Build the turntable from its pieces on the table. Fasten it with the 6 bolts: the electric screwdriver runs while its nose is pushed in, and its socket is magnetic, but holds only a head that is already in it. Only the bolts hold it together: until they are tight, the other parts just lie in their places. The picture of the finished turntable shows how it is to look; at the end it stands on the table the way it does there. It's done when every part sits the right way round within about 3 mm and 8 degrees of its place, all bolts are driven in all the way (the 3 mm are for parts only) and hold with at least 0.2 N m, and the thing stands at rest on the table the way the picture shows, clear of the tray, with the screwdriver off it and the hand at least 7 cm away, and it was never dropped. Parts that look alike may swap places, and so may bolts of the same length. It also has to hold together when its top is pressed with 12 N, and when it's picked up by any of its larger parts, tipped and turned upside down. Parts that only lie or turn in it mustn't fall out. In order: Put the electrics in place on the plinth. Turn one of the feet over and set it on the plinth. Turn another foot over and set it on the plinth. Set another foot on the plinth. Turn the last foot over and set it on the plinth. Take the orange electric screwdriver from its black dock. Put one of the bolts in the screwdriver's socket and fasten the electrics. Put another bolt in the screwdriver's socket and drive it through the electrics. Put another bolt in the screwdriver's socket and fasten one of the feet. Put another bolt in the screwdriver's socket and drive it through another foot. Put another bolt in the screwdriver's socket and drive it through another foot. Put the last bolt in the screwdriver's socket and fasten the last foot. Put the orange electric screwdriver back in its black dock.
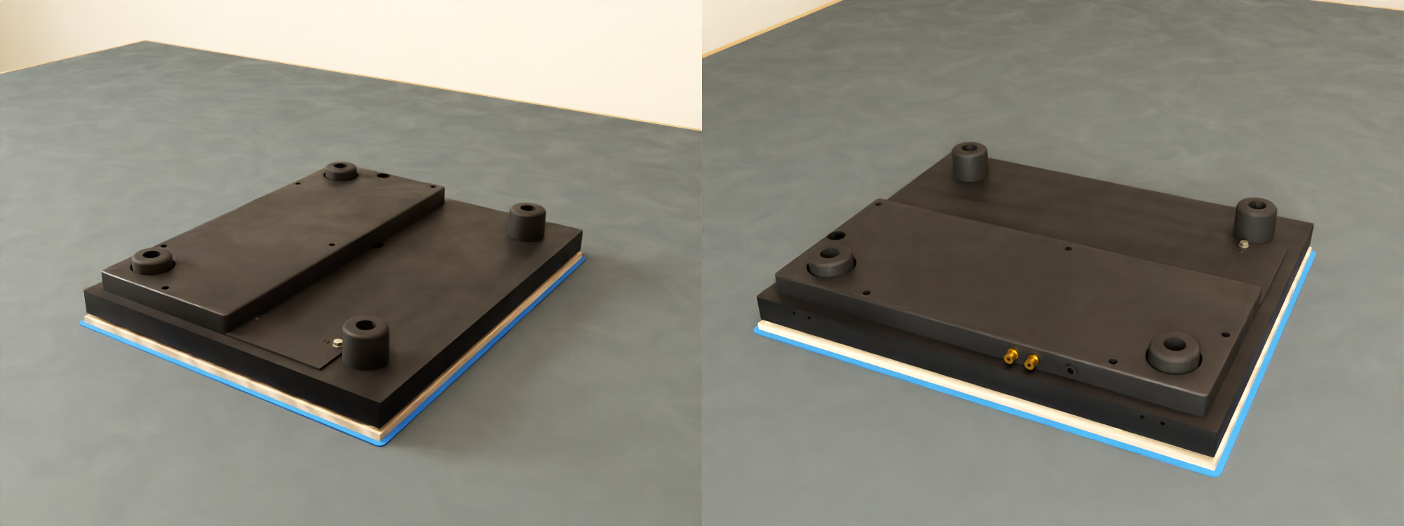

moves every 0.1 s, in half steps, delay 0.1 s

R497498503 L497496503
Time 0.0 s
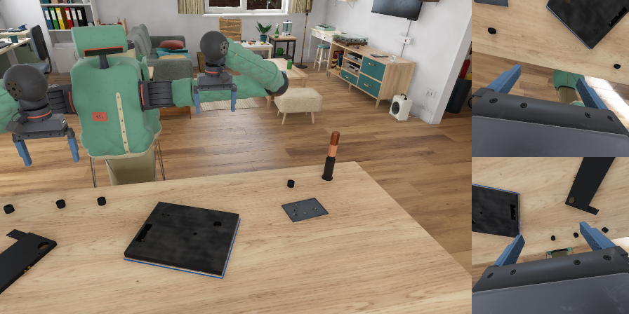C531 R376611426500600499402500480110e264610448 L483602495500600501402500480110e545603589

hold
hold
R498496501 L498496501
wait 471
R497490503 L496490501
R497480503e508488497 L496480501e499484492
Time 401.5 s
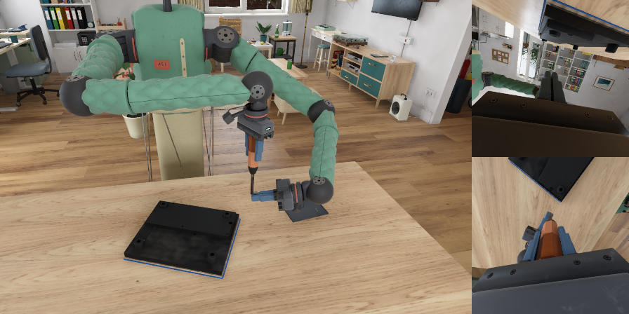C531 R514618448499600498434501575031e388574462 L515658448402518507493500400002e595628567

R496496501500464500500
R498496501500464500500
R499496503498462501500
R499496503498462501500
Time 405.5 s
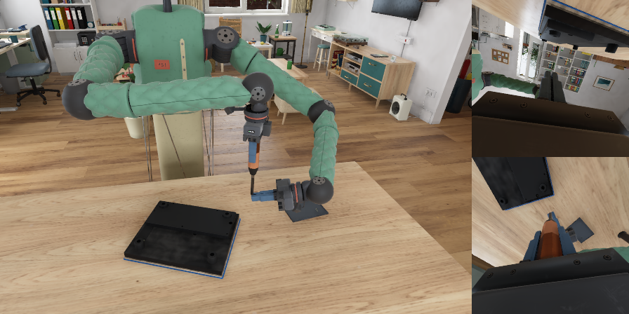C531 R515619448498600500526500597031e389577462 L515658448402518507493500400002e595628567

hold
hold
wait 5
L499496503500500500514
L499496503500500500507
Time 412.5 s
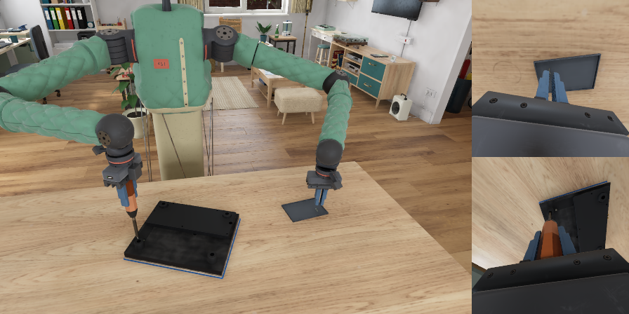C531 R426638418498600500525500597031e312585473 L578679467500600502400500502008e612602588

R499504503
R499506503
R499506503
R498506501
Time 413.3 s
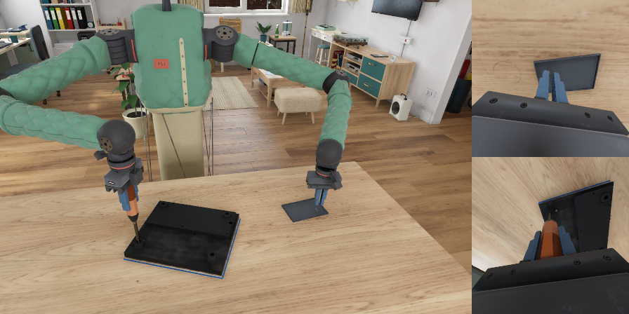C531 R427642418498600500525500597031e312587473 L578679467500600502400500502008e612602588

R498500501
hold
R497500503
R497500503
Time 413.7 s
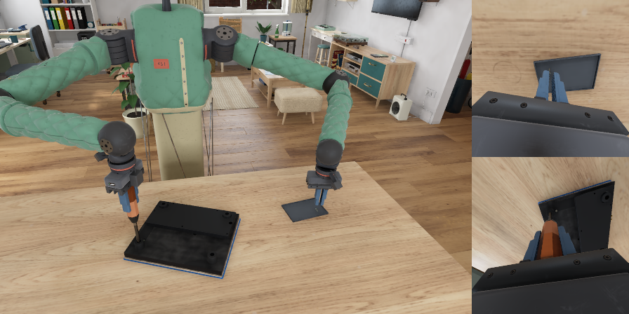C531 R427642418498600500525500597031e312587473 L578679467500600502400500502008e612602588

R497500503
R499500503
R498502501
R498504501
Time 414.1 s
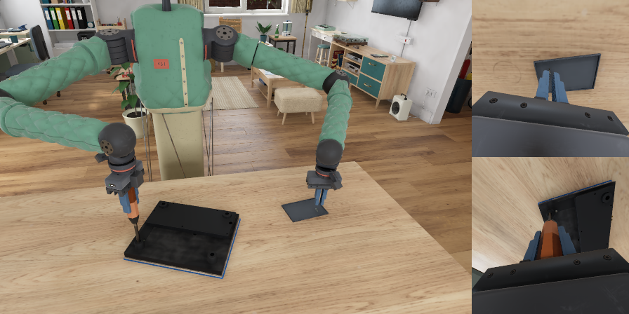C531 R427643418498600501525500597031e313588473 L578679467500600502400500502008e612602588

R499496503
hold
R498496501
hold
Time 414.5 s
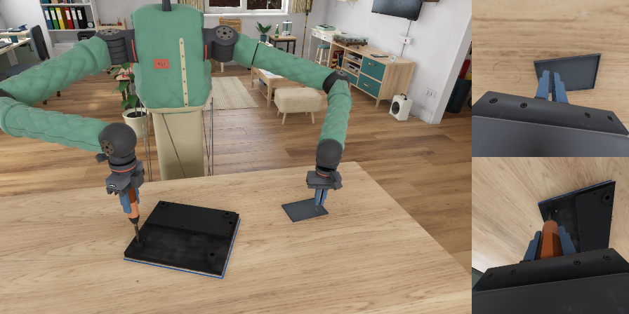C531 R427643418498600501525500597031e313588473 L578680467500600502400500502008e612602587

hold
R497494503
hold
hold
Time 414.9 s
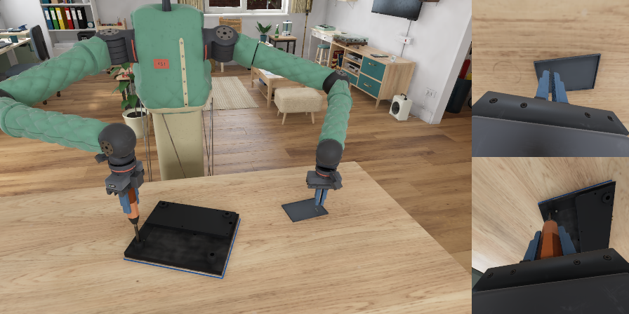C531 R427643418498600500525500597031e312588473 L578679467500600502400500502008e612602588

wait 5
R498496501
hold
R498498501
R498500501
R499502503
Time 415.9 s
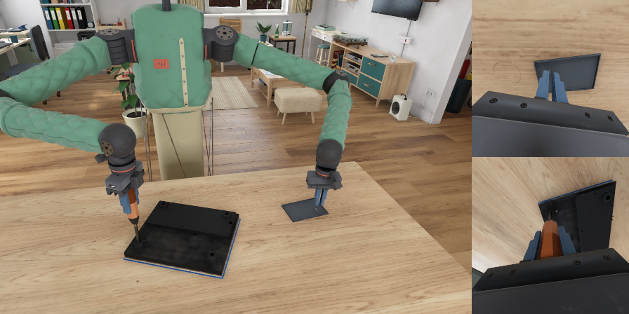C531 R427644418498600500525500597031e313588473 L578679467500600502400500502008e612602588

R497502503
R497500503
R498500501
R498500501
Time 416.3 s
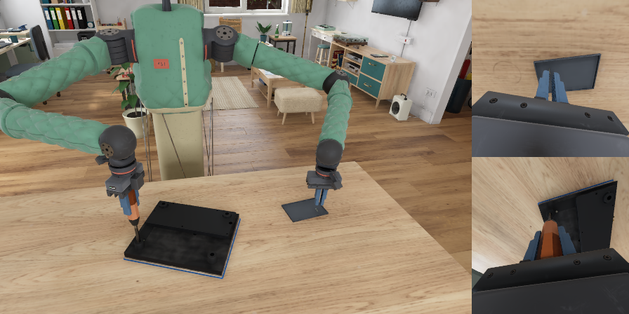C531 R427645418498600500525500597031e313589473 L578679467500600502400500502008e612602588

hold
hold
R499496503
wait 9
R496498501
R497502503
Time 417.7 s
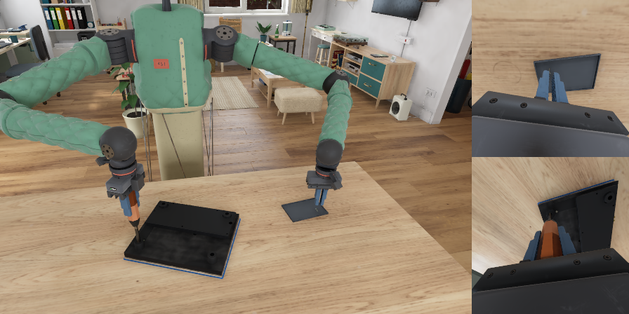C531 R427646418498600500525500597031e313589473 L578679467500600502400500502008e612602588

R497506503
R499510503
hold
hold
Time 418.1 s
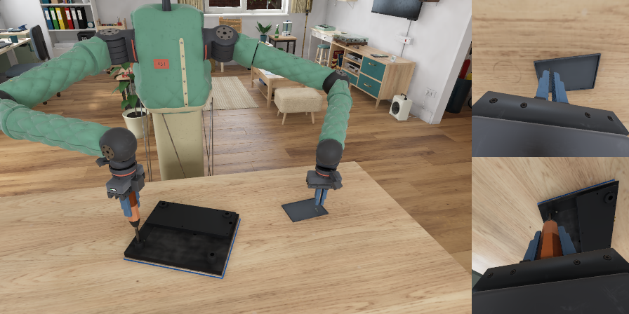C531 R427647418498600500525500597031e313590473 L578679467500600502400500502008e612602587

R496504501
hold
hold
hold
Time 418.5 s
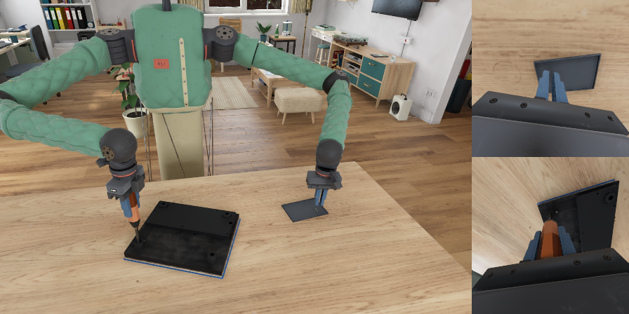C531 R427647418498600501525500597031e313590473 L578679467500600502400500502008e612602587

hold
Re513522500
R496506501
R496508501
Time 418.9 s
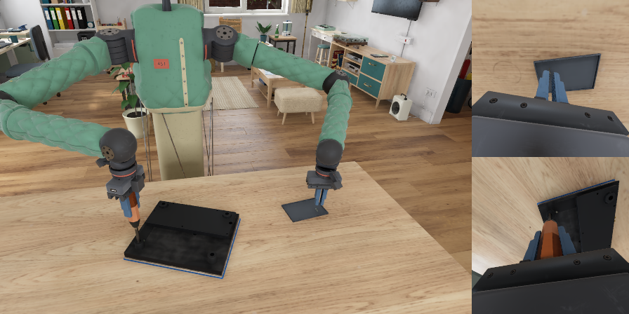C531 R427647418498600500525500597031e313592474 L578679467500600502400500502008e612601587

hold
R499506503
hold
hold
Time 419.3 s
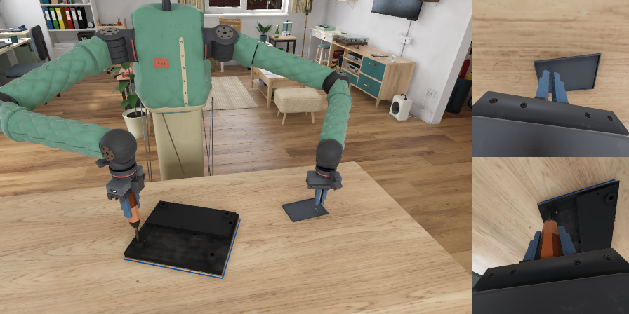C531 R427648418498600501525500597031e313592474 L578679467500600502400500502008e612601587

R496506501
hold
hold
hold
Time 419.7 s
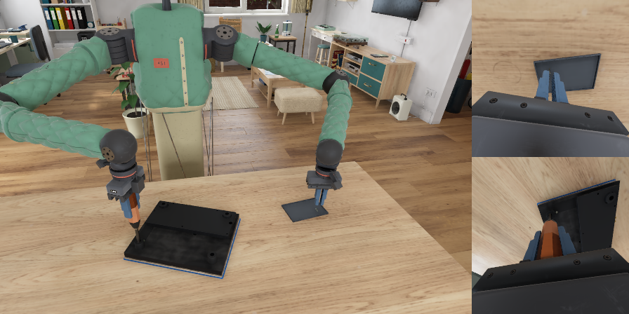C531 R427648418498600501525500597031e313592474 L578679467500600502400500502008e612601587

R497506503
hold
R497508503
hold
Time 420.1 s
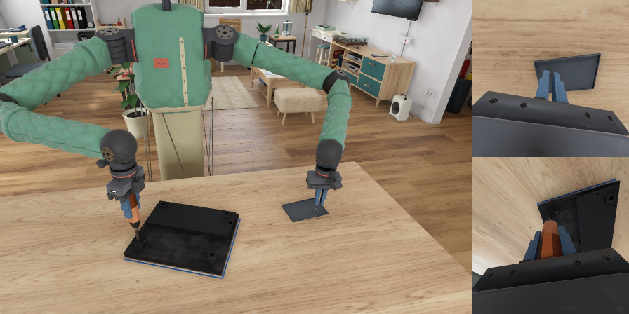C531 R427648418498600500525500597031e313592474 L578679467500600502400500502008e612601587

hold
hold
hold
hold
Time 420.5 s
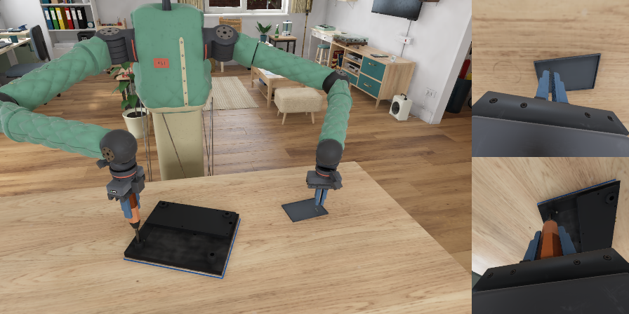C531 R427648418498600500525500597031e313592474 L578679467500600502400500502008e612602587

hold
hold
R498508501
hold
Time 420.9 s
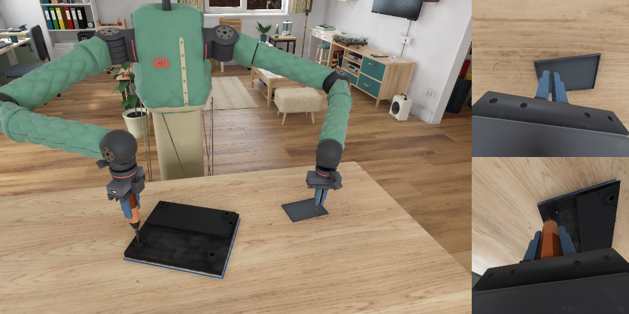C531 R427648418498600500525500597031e313592474 L578679467500600502400500502008e612601587

hold
hold
R497506503
hold
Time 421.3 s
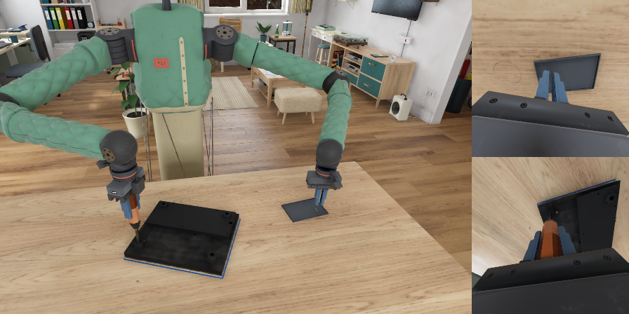C531 R427648418498600501525500597031e313592474 L578679467500600502400500502008e612602587

R497508503
hold
hold
hold
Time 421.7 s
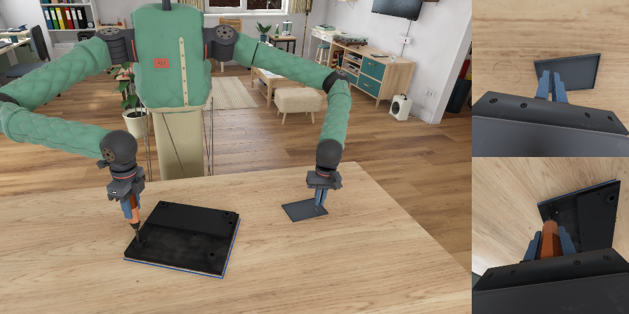C531 R427648418498600501525500597031e313592474 L578679467500600502400500502008e612601587

hold
hold
hold
hold
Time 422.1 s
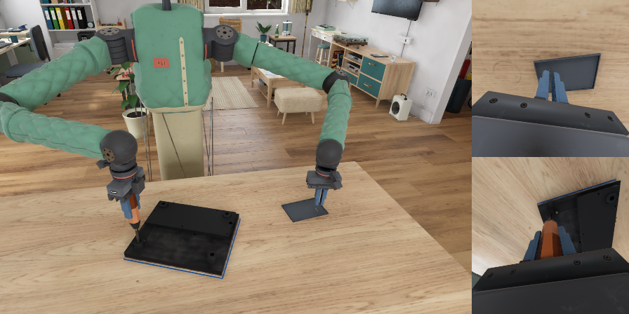C531 R427648418498600501525500597031e313592474 L578679467500600502400500502008e612602587

hold
hold
hold
hold
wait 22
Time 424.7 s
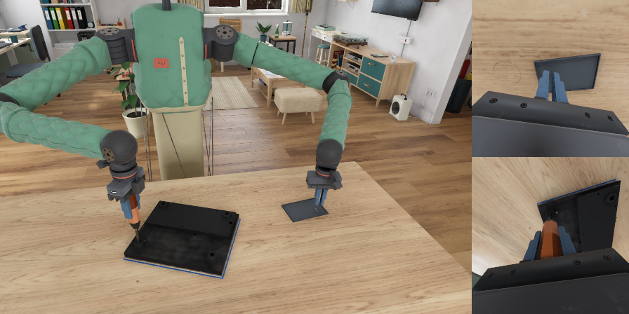C531 R427648418498600501525500597031e313592474 L578679467500600502400500502008e612602587

L499500503500496500500
L499506503500490500500
L499518503499482498500
L498526501499476498500
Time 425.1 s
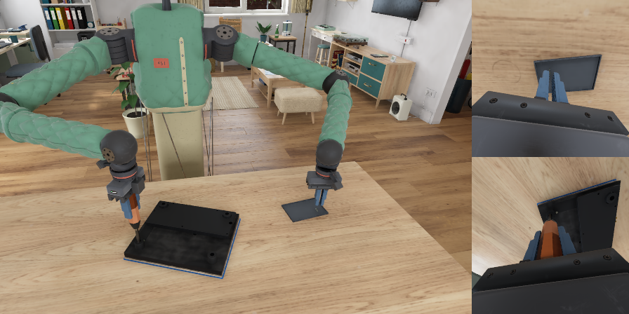C531 R427648418498600501525500597031e313592474 L578681467500600502400500497008e612602587

L500528500500474500500
L503524501500476500500
L503518503499484498500
L501512502
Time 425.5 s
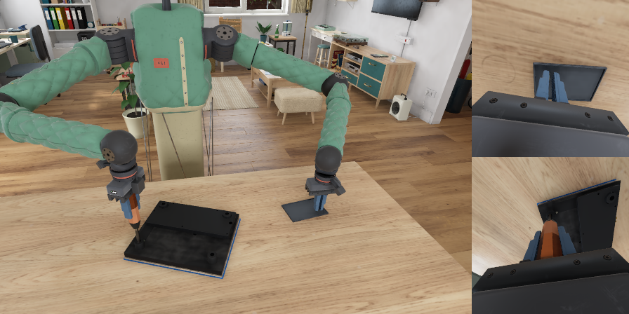C531 R427648418498600501525500597031e313592474 L579688467500600502402501479008e611605587

L498506501
L498504501
L498502501
L496500501
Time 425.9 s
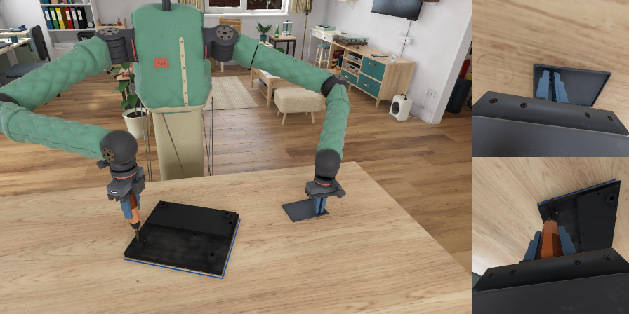C531 R427648418498600501525500597031e313592474 L579689467501600502402501479008e611606587

hold
hold
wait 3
L498498501500498500492
hold
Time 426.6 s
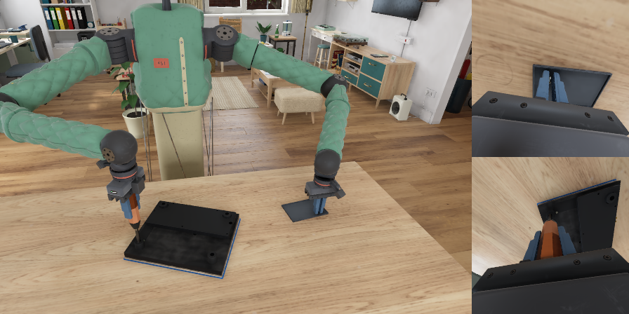C531 R427648418498600501525500597031e313592474 L579689467501600502402501478008e611606587

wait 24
L499496503
R497504503 L499494503
R497500503 L499488503
R496492501 L496478501
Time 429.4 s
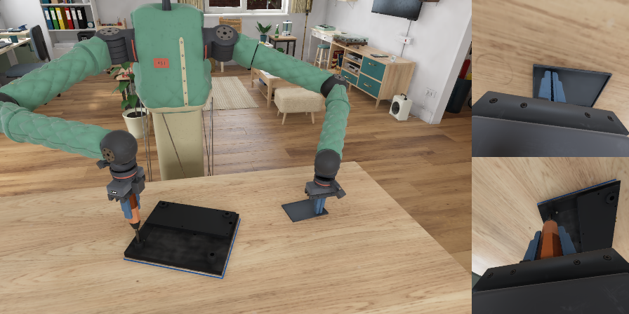C531 R427648418498600500525500597031e313592474 L579689467500600502403501478002e611606587

R497480503 L494468502501500502500
R502466506 L487462500506496506500
R513452508 L478462499510492509500
R532448512 L466468495515488514500
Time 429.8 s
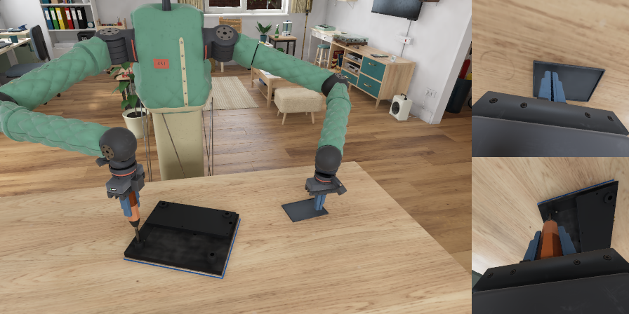C531 R427644419497600500525500597031e314589473 L577683467497600504403499476002e611604586

R553452520 L458476494520484516500
R569456527 L450480490524482519500
R580460529 L450480490524482521500
R588458533 L446478491524482521500
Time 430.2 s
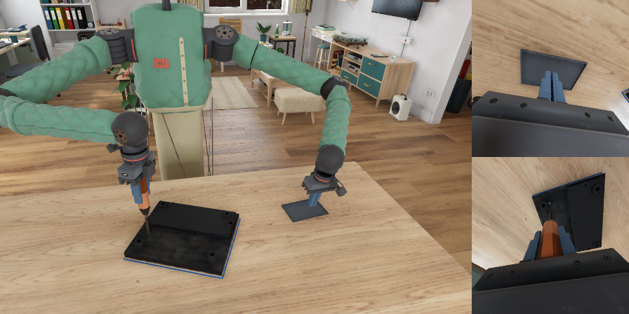C531 R439635423498600500525500597031e324587468 L568679465484597518407491464002e607608577

R585460532 L447480493524480521500e475520447
R588460533e585488477 L444478492524480521500
R587462531 L446478491522482522500
R590458532 L445476489524482521500
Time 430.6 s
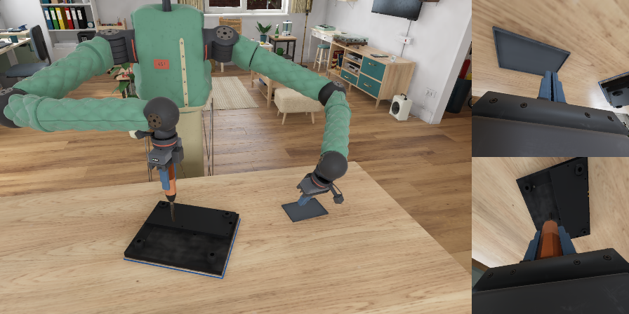C531 R458628429498600500525500597031e340583464 L557675463466589531415485449002e604610570

R590464534 L445480489524480521500
R590460532 L447476487524480521500
R586460534 L447478489522482522500
R584460534 L447478487524482521500
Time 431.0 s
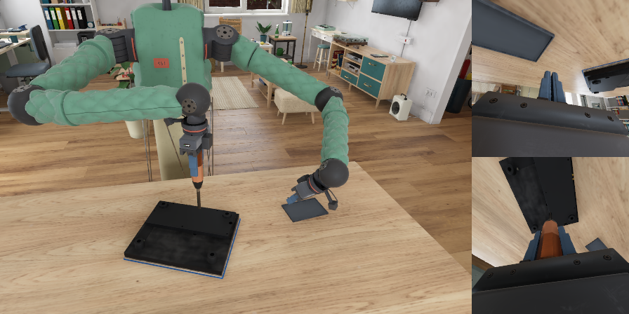C531 R480619436498600500525500597031e357580461 L546671460445574540427482434002e599615563

R585460536 L447476487524480521500
R582460535 L449476486522480522500
R585460536 L446476485524480521500
R581466531 L448476484524482521500
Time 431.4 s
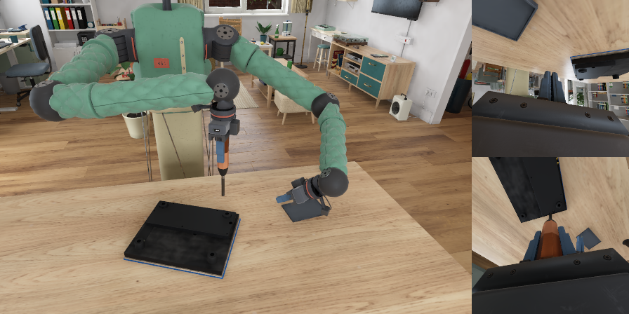C531 R496613443498600500525500597031e374576461 L536667457431559542439484423002e594620559

R574470529 L447474482524482521500
R558482522 L450476484524480521500
R543494519 L448476484524480521500
R521504512499500498500 L450476485522480522500e476528481
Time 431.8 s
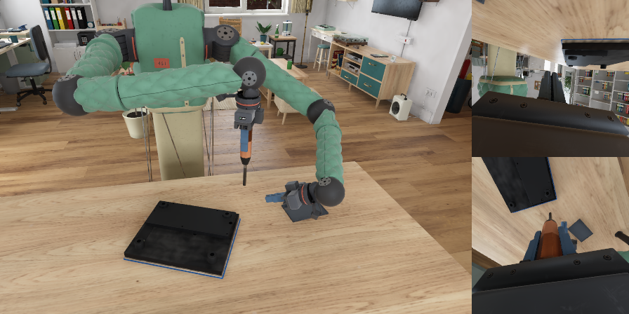C531 R511609448498600500525500597031e387573462 L526663453418539541452491413002e589626556

R506506506 L452476485522482520500
R499504503 L457478487519484517500
R496500501 L466480488515488514500
L478486493510492509500
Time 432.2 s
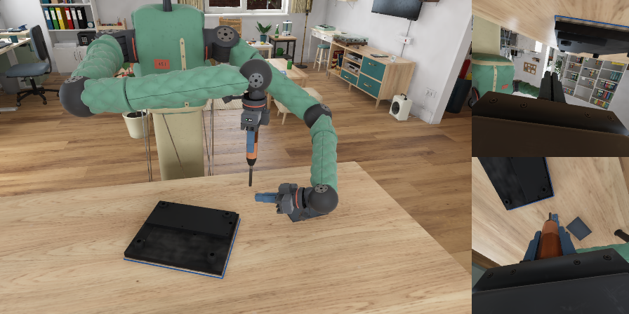C531 R513611448498600500525500597031e388575462 L517659450409522535464498407002e587630555

R499498503 L486490496505494507500
hold
R499498503
R497496503
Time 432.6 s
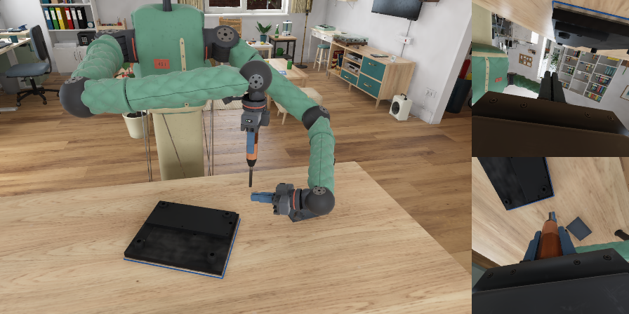C531 R513612449498600500525500597031e388575462 L515658449407517532467500406002e587631556

hold
hold
hold
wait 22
R499498503
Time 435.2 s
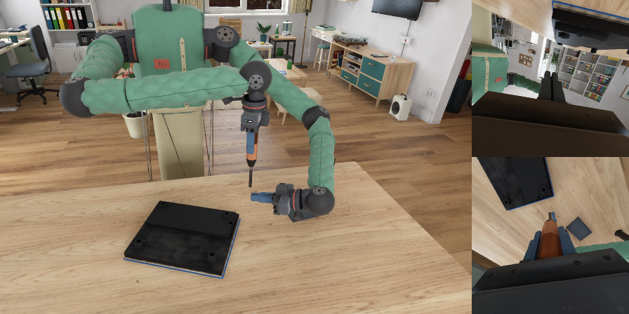C531 R513612449498600500525500597031e388575462 L515658449407517532467500406002e587631556

R501504502
R504510501
R507516502
R505516502
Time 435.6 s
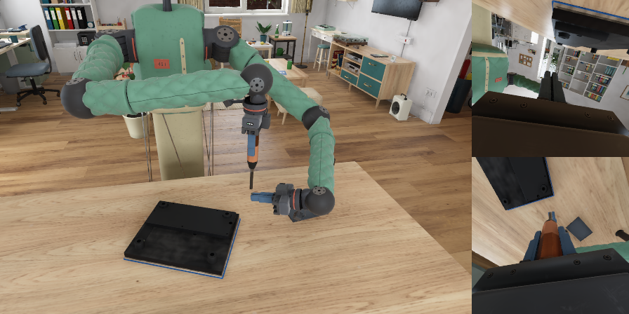C531 R514615449498600500525500597031e389576462 L515658449407517532467500406002e587631556

R501512504
R497506503
R495502504
R495502504
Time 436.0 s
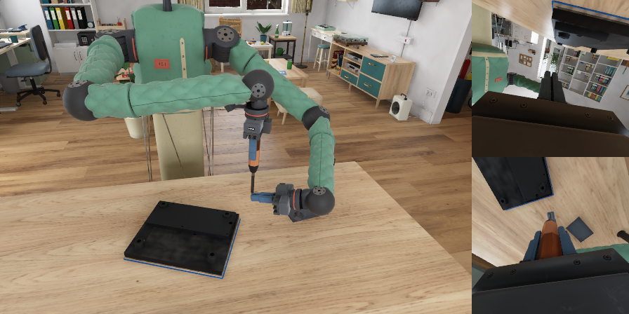C531 R515618449498600500525500597031e389578463 L515658449407517532467500406002e587631556

R497502503
R497500503
R497498503
R497498503 L498494501
hold
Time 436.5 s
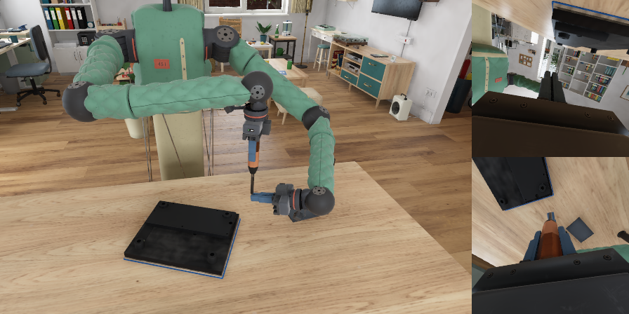C531 R515619449499600500525500597031e389578463 L515658449407518532467500406002e587631556

hold
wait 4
R497498503501498502500
R497498503501492502500
R496496501500484500500
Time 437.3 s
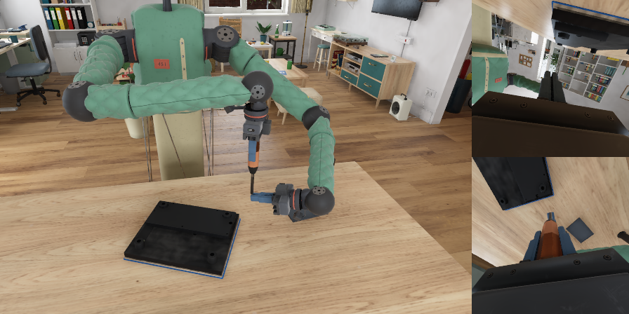C531 R515619449498600500523501597031e389578463 L515658449407518532467500406002e587631556

R496496501500474500500
R496496501500468500500
R497496503500464500500
R497496503500464500500
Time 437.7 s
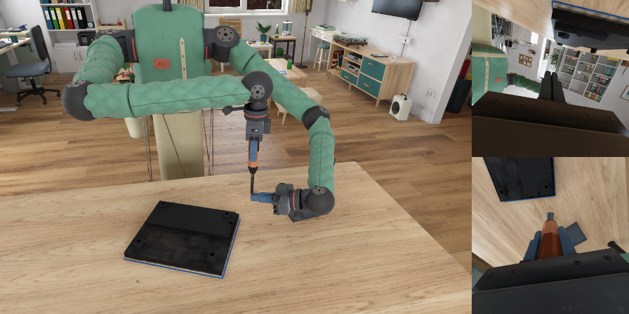C531 R514618449499600499498501600031e389577462 L515658449407518532467500406001e587631556

R499496503500464500500
R498496501500464500500
R498494501500464500500
R496494501500464500500
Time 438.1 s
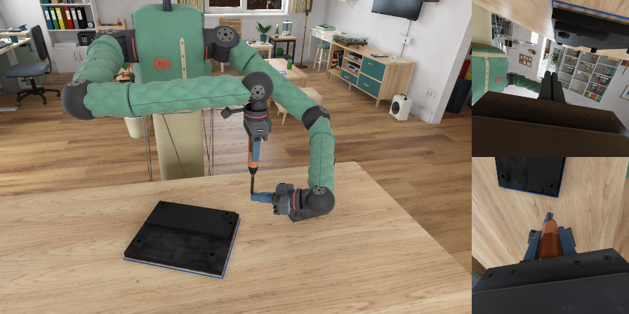C531 R514619449499600499475501597031e389577462 L515658449407517532467500406001e587631556

R496494501500464500500
R496492501500464500500
R499492503500464500500
R499494503498464501500
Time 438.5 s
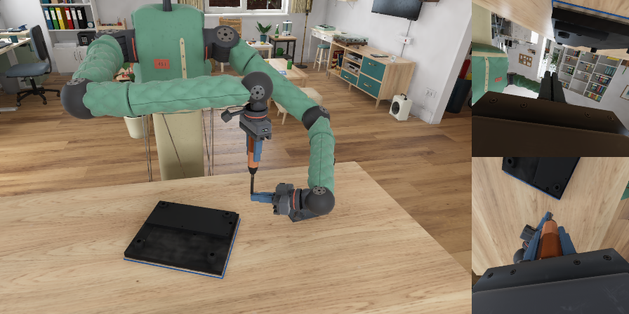C531 R514619449499600499450500587031e389576462 L515657449407517532467500406002e587631556

R499494503498464501500
R498494501500464500500
R496494501500464500500
R496494501499464498500
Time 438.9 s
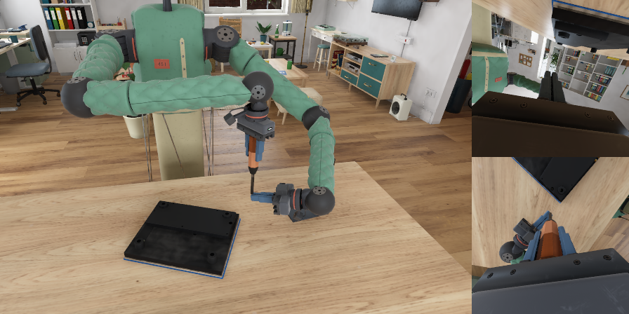C531 R514619449499600499429500570031e389575462 L515657449407517532467500406002e587631556

R497494503499464498500
R499494503500464500500
R499494503498464501500
R496496501499466498500
